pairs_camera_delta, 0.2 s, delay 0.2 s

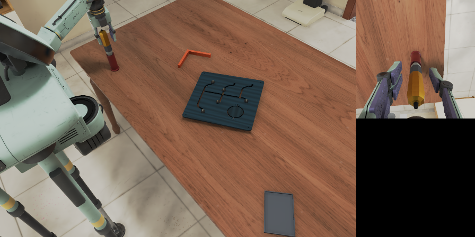R -335 -374 1422, 6 57 82, -87 43 -24, 52. Base. Camera 1014, -11 -64 -76

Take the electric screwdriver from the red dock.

position x=-11 y=-1 z=+34 rotation rx=-0.3 ry=-1.7 rz=-2.2 | base forward=+0 left=+0 turn_left=+0.0
